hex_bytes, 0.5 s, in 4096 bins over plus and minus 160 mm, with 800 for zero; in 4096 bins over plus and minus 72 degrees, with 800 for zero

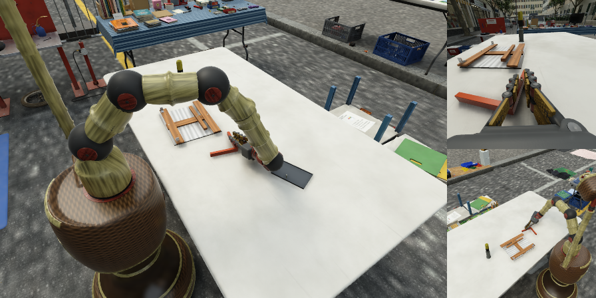R 44 781 932, -52 25 82, 84 0 54, 13. Base. Camera 814, 0 68 74, 100 1 0

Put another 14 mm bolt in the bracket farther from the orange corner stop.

8077FF7FD800800800FFF800800800
